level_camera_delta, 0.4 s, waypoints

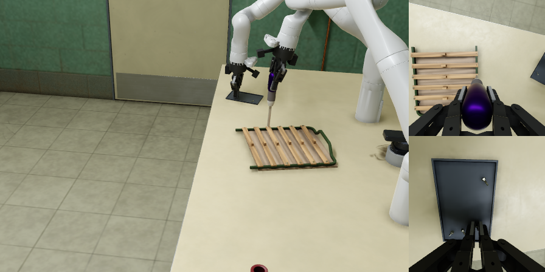R 165 852 1966, 0 100 0, -35 0 -94, 6. L 274 677 1658, -21 98 -2, -11 0 99, 36. Camera 884, 1 48 88, 100 -3 0

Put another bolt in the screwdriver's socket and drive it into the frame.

R500501500500500500502 L502508498500500500464
